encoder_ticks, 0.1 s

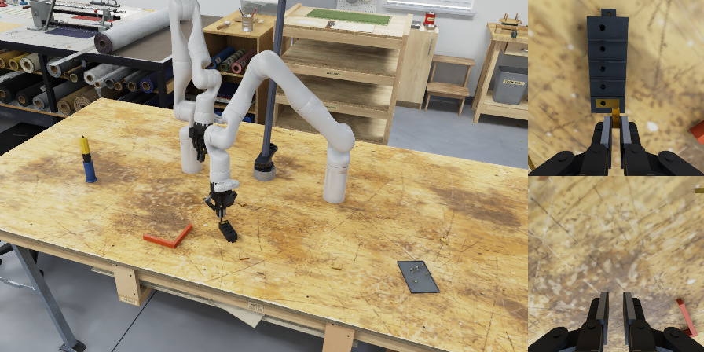R joints -2 -2 -47 132 9 48 97, 245 -192 195, 12 -7 -99, 53 85 0, 13. L joints 70 47 42 93 -37 55 -61, 415 -36 76, 0 -1 -100, 71 -70 0, 7. Camera 1671 512 1078, -81 -25 -53, -31 95 3
2021,2023,1513,3553,2146,2590,3157,13,2846,2584,2522,3101,1627,2673,1353,7

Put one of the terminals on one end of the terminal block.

2021,2023,1513,3553,2146,2590,3156,13,2845,2586,2520,3102,1625,2669,1354,0
